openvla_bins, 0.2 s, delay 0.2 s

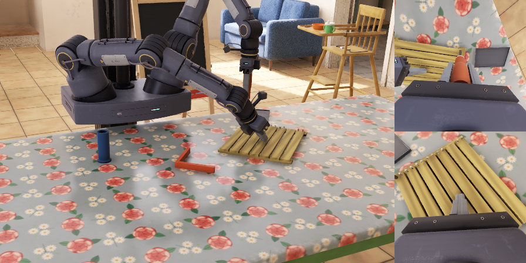R 239 22 1796, 49 58 65, 63 29 -73, 0. L 193 -170 1929, -3 93 36, 31 -33 89, 34. Base. Camera 1446, 2 -93 -36

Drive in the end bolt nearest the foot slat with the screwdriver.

128 128 128 128 128 128 0 128 129 128 128 128 128 0 128 128 128
